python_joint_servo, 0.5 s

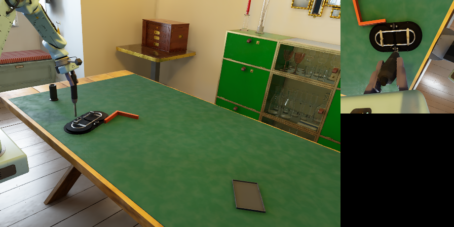R joints -17 25 13 112 -53 57 -80, 502 142 206, 19 -33 -93, -87 -50 0, 28. Torso joints 492. Base. Camera -91 -993 640, 69 59 -42, 68 -73 8
arm.servo_j([-0.293, 0.445, 0.226, 1.956, -0.929, 1.001, -1.399])
arm.gripper.move(0.028)
torso.move(0.492)
base.move(0.000, 0.000, 0.000)

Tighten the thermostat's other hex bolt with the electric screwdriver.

arm.servo_j([-0.278, 0.451, 0.220, 1.955, -0.931, 0.986, -1.405])
arm.gripper.move(0.000)
